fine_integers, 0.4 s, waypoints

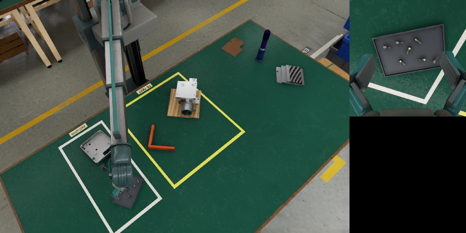R 818 -483 75, -24 -10 -97, -40 91 1, 96. Base. Camera 1283 -489 1185, -45 31 -84, 62 78 -5
81773,-48305,7468,5979,-28199,660,9599,0,0,0

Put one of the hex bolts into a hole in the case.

82230,-48448,7201,519,-29696,-1615,9600,0,16,0
